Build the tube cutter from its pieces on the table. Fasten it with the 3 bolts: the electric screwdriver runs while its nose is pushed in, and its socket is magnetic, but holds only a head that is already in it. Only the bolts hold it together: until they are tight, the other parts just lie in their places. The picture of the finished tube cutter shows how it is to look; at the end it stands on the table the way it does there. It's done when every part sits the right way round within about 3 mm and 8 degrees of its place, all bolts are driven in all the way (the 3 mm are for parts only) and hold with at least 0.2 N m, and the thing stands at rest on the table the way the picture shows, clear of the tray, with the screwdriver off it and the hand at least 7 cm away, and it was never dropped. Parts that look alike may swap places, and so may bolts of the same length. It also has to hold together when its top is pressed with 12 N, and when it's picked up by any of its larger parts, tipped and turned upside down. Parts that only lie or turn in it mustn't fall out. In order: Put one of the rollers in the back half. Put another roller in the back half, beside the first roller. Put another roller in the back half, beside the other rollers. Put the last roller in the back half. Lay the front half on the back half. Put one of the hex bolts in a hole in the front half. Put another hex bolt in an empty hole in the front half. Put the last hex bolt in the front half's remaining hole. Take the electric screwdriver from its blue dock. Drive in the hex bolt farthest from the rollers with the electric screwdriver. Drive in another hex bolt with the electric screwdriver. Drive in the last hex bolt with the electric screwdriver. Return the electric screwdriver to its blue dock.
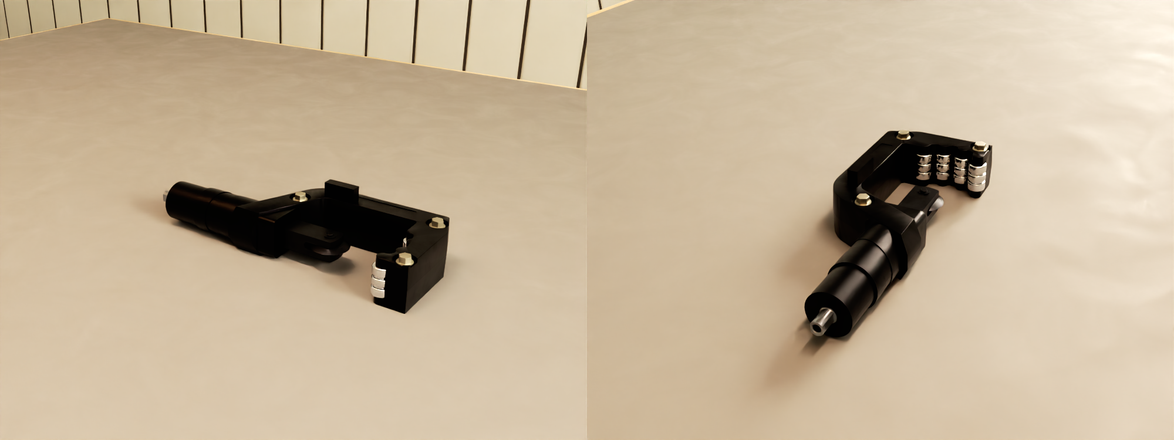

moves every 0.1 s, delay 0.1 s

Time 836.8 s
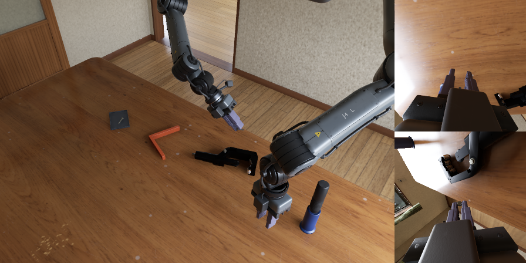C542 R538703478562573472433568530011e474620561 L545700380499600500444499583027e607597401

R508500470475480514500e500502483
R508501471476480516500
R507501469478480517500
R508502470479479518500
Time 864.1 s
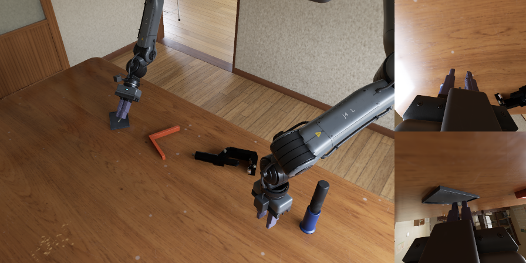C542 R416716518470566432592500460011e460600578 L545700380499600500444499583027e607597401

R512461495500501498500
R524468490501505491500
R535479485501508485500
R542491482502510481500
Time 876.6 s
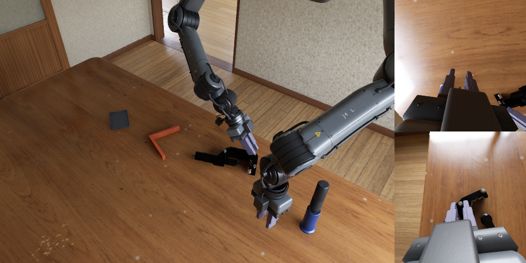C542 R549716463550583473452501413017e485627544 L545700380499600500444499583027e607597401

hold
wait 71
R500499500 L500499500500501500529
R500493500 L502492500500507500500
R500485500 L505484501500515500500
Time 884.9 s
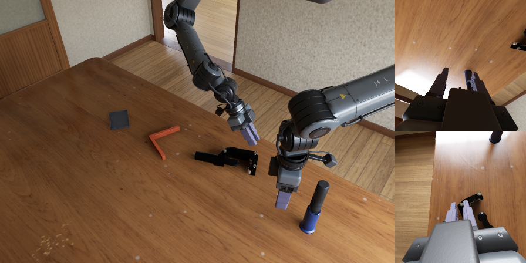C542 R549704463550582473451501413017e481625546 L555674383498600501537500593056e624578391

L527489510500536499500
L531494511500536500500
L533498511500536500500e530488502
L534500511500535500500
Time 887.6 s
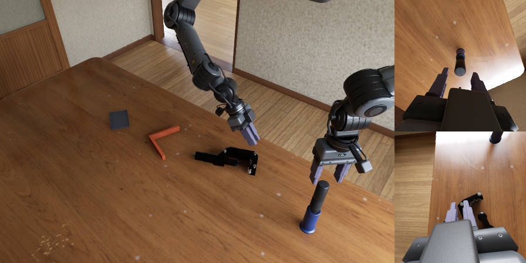C542 R549704463550582473452501413017e481625547 L582674393500600502599500510052e648572395

L501525500
L500525500
L500525500
L499525500
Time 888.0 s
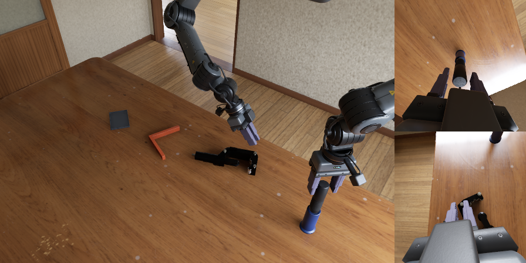C542 R549704463550583473452501413017e481625547 L582685393500600502599500510052e645577395

L500523500
L500518501e493506500
L500514500
L500511499
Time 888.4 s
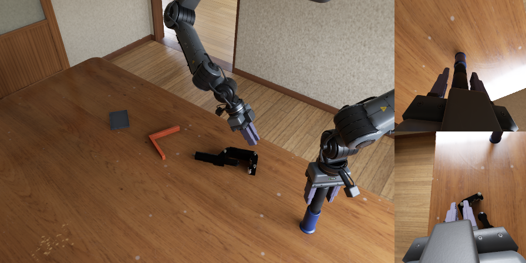C542 R549704463550583473452501413017e481625547 L582694393500600502600500510052e642581395

L500508501
hold
L500501500500500500460
R500500500 L500501500500500500460
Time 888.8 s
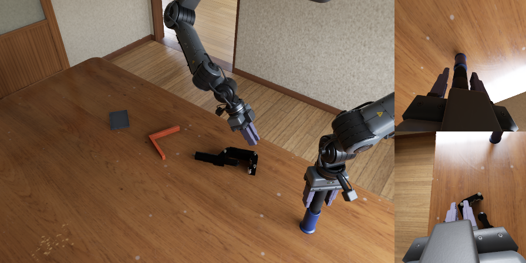C542 R549704463550582473452501413017e481625547 L582696393500600502600500510052e642582396

L500501500500500500460
hold
hold
L500501500500500500463
hold
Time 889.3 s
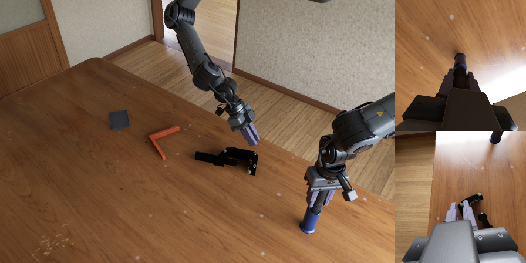C542 R549704463550582473452501413017e481625546 L582696393500600502600500510032e641582396

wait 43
R497500500499500499483 L499498500
R490499499498500497500 L499488500
R481499498498500496500 L499474500
R471498496496500493500 L500460499
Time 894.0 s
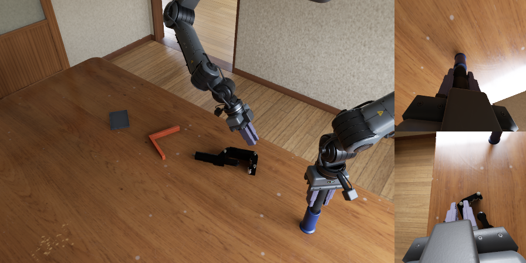C542 R546704463552581472452500412014e479624548 L582693393500600502600500510032e643579395

R464498495495500491500 L499454502
R460500496494501490500 L493455510
R458501496493501489500 L486463519
R458504497493500488500 L475479531
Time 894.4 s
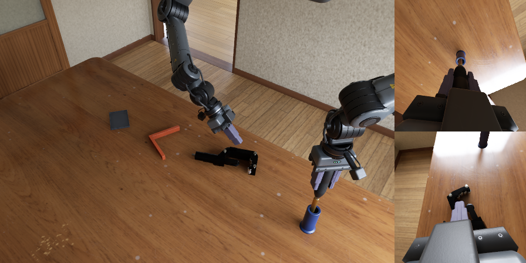C542 R530704461562570465451500413000e473620550 L581674395500600500599500510032e646573394

R462508496494500489500 L469493537e469507493
R474515496 L467501539
R485519498 L467504539e457511496
R494517499500500500500 L468505541e452507496
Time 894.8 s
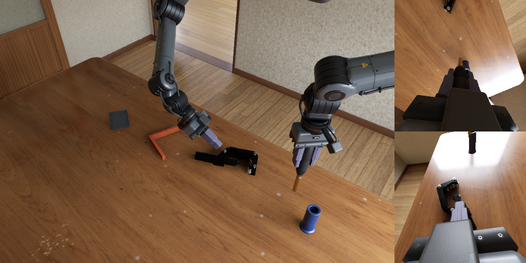C542 R516709460570560461451500413000e472619544 L567672411500600501599500510032e630577391

R498513499 L468505541e450505499
L469507541e447504502
L468507540
L468507541e446505511
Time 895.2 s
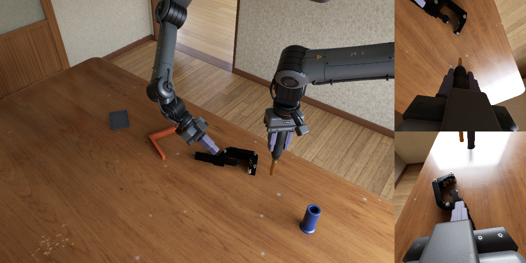C542 R515713459570559461451500413000e473620542 L553675429500600501600500510032e607580392

L468507541e445502514
L468506539
L468506540e450504522
L468506540e450500526
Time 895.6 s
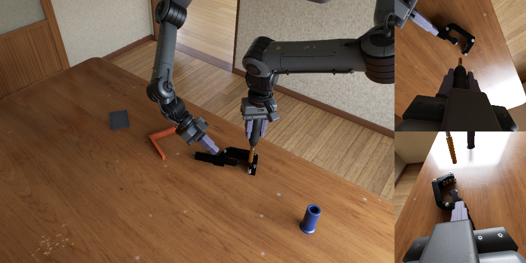C542 R515713459570560461451500413000e473620542 L539678447500600502599500510032e584582400

R500500500 L468506537
L473506534
L477505529
L483503520
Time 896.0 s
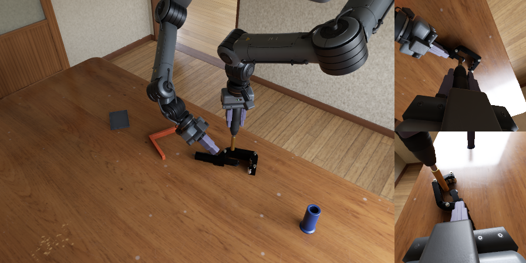C542 R515713460570560461451500413000e473620542 L526681463500600502600500510032e568585412

L490502512
L496500505
L499499501
hold
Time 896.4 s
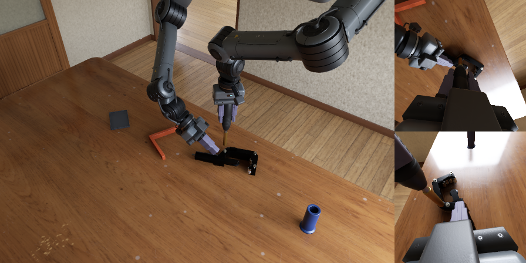C542 R515713459570560461451500413000e473620542 L522682468500600502600500510032e566586415

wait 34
R500501500
R500503500
R500506501
R500507501
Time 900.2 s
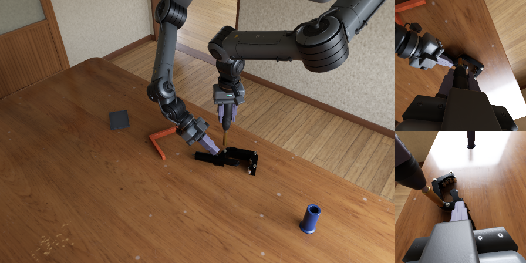C542 R515714459570560461451500413000e474620541 L522682468500600502600500510032e566586415

R500507501
R500506501
R500509503
R501511505
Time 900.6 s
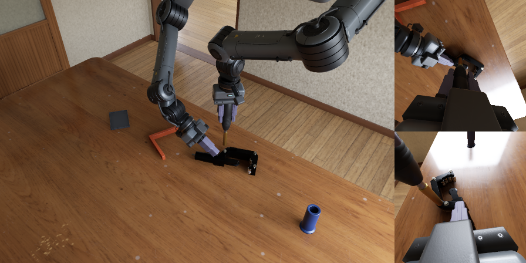C542 R515715459571559460451499413000e475621539 L522682468500600502600500510032e566586415

R501512506
hold
R501513506
hold
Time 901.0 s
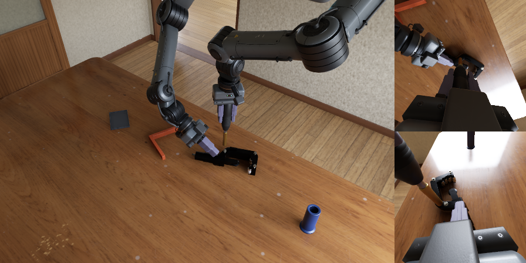C542 R515715459571557459451499413000e475621539 L522682468500600502600500510032e566586415

hold
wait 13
L501502499
L502505495
L503507493
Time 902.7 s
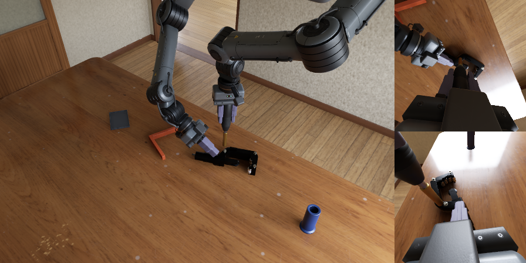C542 R515715459571557459451499413000e475621539 L522683467500600502599500510032e566586415

L502508495
L501506499
hold
hold
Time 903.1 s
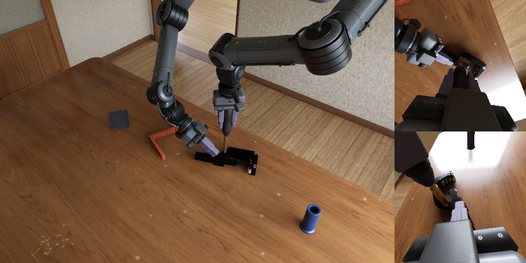C542 R515715459571557459451499413000e475621539 L522686465500600502600500510032e567587415

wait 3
L501501500
L501503500
R501514507 L501505501
L501506501
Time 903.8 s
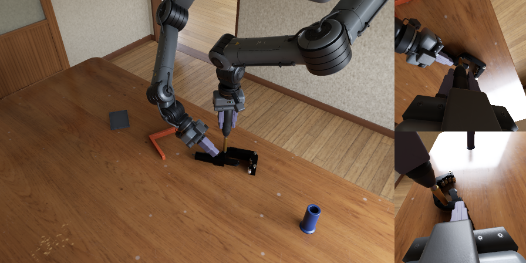C542 R515715459571557459451499413000e475621539 L522687465500600502600500510032e567588415

L501506501
hold
hold
L502504500
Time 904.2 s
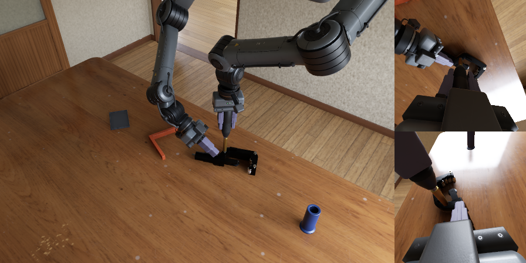C542 R515715459572557459451499413000e475621539 L522687466500600503600500510032e568588415

L501505497
hold
L501505501
hold
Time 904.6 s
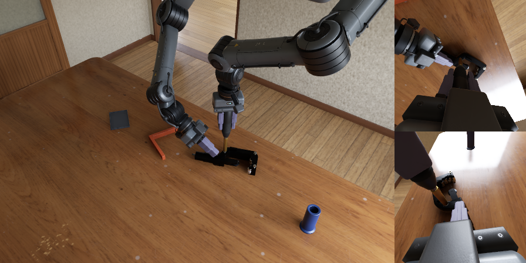C542 R515715459572557459451499413000e475621539 L522688465500600502600500510032e567588415

hold
L501505501
hold
hold
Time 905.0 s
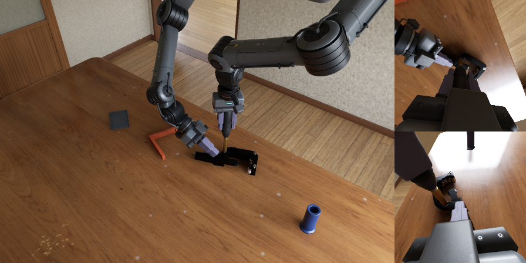C542 R515715459572557459451499413000e475621539 L522688465501600502600499510032e567588416

hold
hold
hold
L501504500e514520502
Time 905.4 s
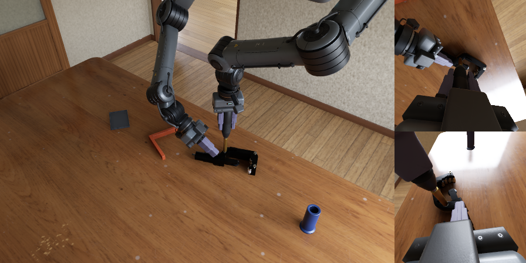C542 R515715459572557459451499413000e475621539 L522688465501600502600499510032e567589416

L501503500
L502505500
L501505501
L502505501
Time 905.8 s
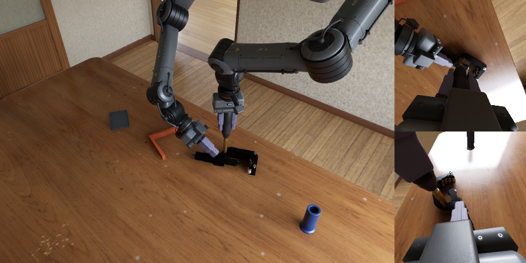C542 R515715459571557459451499413000e475621539 L522689465500600502600499510032e570594416

hold
L502505500
hold
L502505501
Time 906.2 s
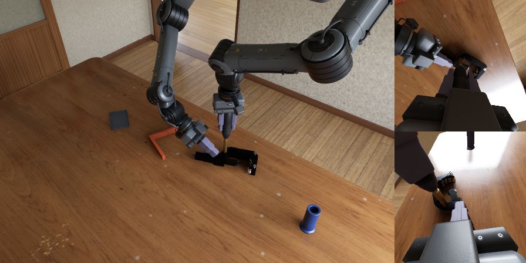C542 R515715459572557459451499413000e475621539 L522689465500600502600500510032e571594416

L502505501
L502505501
L502505501
L502506501
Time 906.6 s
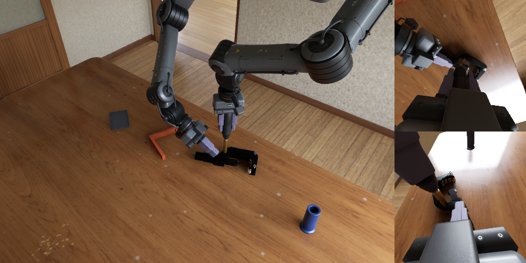C542 R515715459572557459451499413000e475621539 L522690465500600502600500510032e571594416

hold
hold
hold
hold
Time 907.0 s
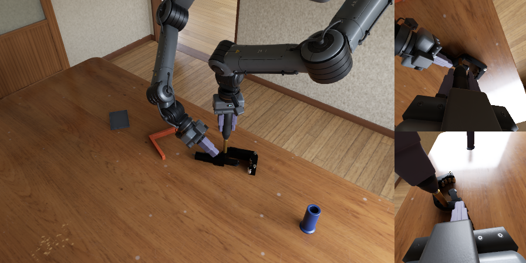C542 R515715459572557459451499413000e475621539 L522690465500600502600500510032e571594417

L502505500
L502506500
hold
hold
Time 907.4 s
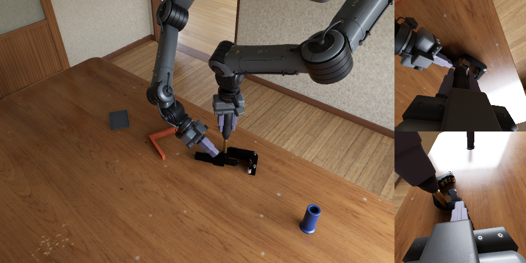C542 R515715459571557459451499413000e475621539 L522690465500600502599500510032e571594416

hold
hold
hold
Le514522505
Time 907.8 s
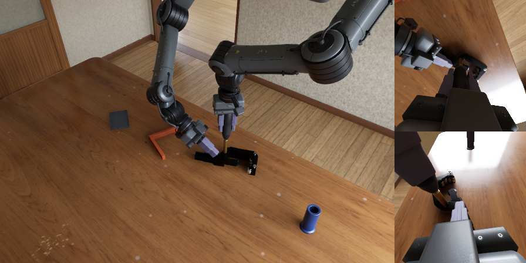C542 R515715459571557459451499413000e475621539 L522690465500600502600500510032e571594416

hold
hold
L502505500
hold
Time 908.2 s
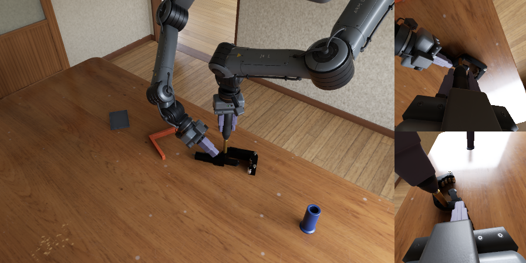C542 R515715459571557459451499413000e475621539 L522690465500600502600500510032e574599418

hold
L502506500
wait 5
Le505508503
L502503501
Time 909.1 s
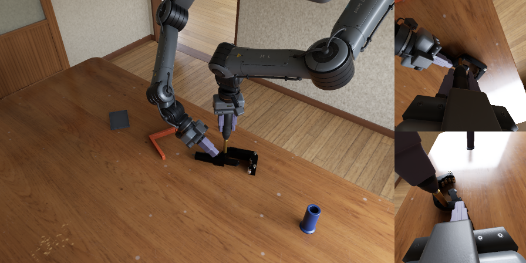C542 R515715459571557459451499413000e475621539 L523690465500600502600500510032e575600418

L502495501e497493496
L505486500e493481490
L515479500e496475484
L526479500e500471480
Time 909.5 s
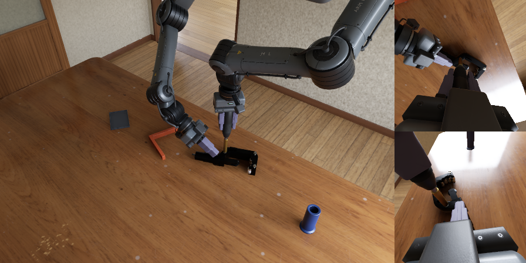C542 R515715459571557459451499413000e475621539 L524686465499600502600500510032e573594414

L538489500e504472480
L544498501e511482482
L541502501
L533501501
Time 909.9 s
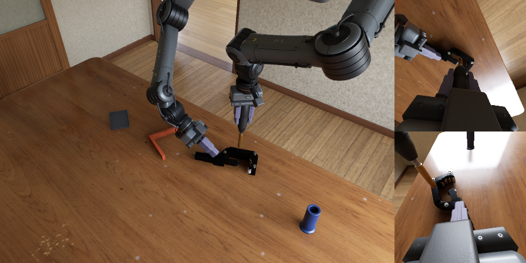C542 R515715459571557459451499413000e475621539 L540682465499600501600501510032e578586406

L524500501
L516500501
hold
hold
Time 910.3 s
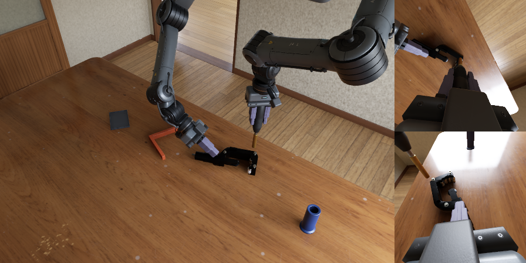C542 R515715459571557459451499413000e475621539 L549682465500600502599500510032e582587404

R502515507 L501500502
hold
hold
hold
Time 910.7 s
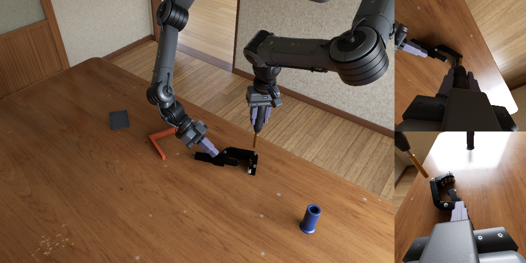C542 R515715458571557459451499413000e475621538 L549682465500600502599500510032e582587404

hold
hold
R502514510
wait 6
L502501500
L503504496
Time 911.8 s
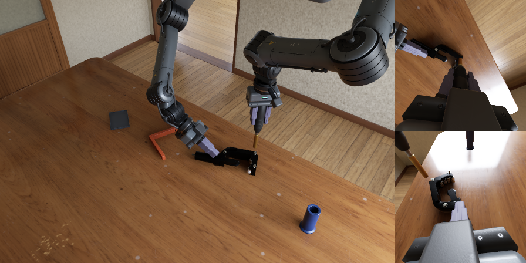C542 R515715458571557459451498413000e475621539 L549682465500600502600500510032e582587404

L503507494
L502508496
L501507498
L501504500
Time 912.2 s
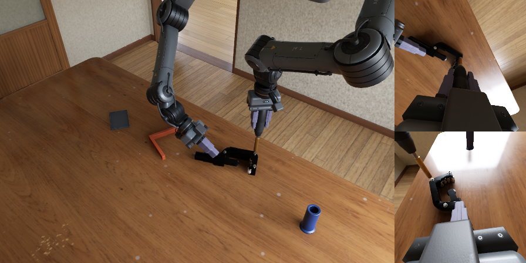C542 R515715458571557459451498413000e475621539 L550685462500600502600500510032e585588403

hold
hold
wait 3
L501502501
L501505501
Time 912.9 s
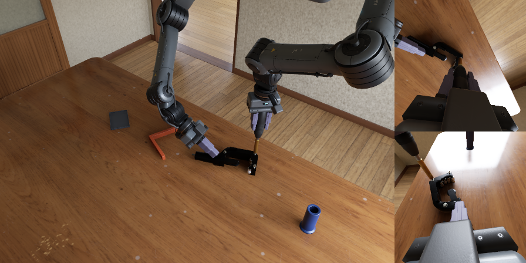C542 R515715458571557459451498413000e475621539 L550686462500600502600500510032e585588403

L501506502
L501506502
L502506502
hold
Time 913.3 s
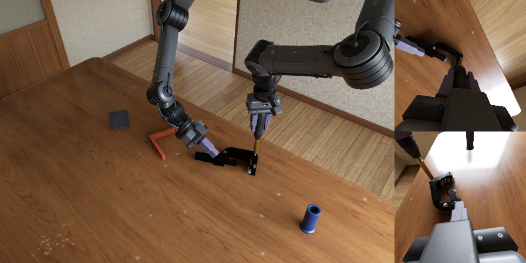C542 R515715458571557459451498413000e475621539 L549687462500600502600500510032e585589404

hold
L501505500
hold
hold
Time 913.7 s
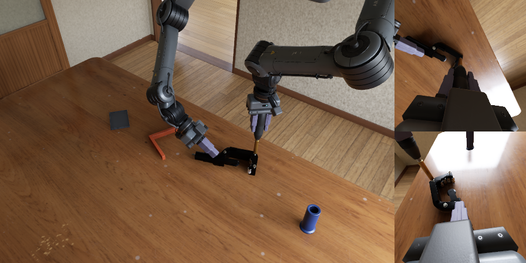C542 R515715458571557459451498413000e475621539 L550688462500600502600499510032e585589404

hold
L501504501
L501504501
L501504501
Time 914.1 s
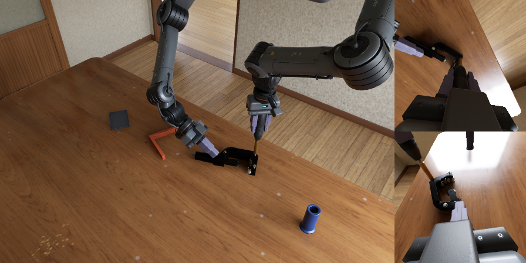C542 R515715458571557459451498413000e475621539 L550689462500600502600500510032e585590404

hold
R502515510
hold
hold
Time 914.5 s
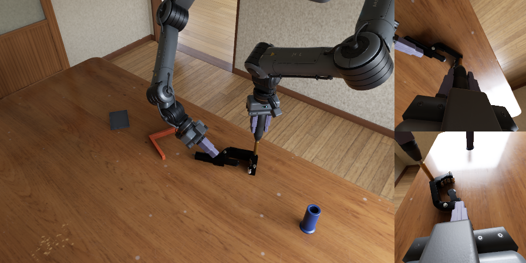C542 R515715458571557459451498413000e475621539 L550689462500600502600500510032e585590404

Le520524505
L501503501
L502504501
L501504501
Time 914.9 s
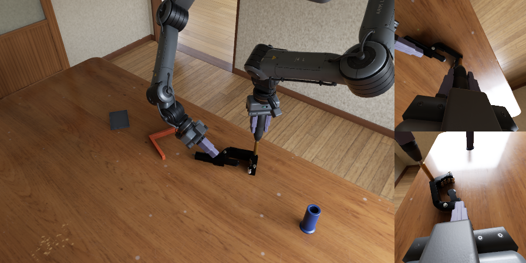C542 R515715458571557459451498413000e475621539 L550689462500600502600500510032e590596405

L501505501
L502505501
hold
L502504501
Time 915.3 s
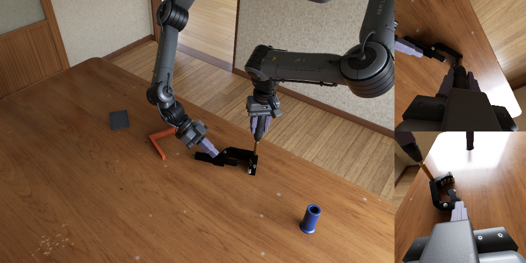C542 R515715458571557459451498413000e475621539 L550689462500600502600500510032e590596405

L502505502
hold
hold
L502504501
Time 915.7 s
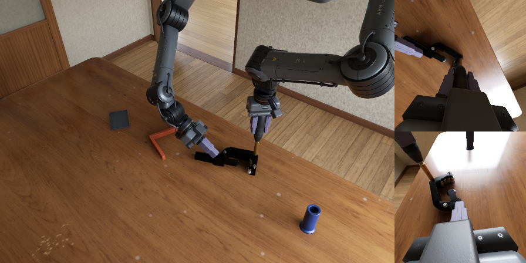C542 R515715458571557459451498413000e475621539 L550690462500600502600500510032e590596405

L502505501
hold
hold
L502505501
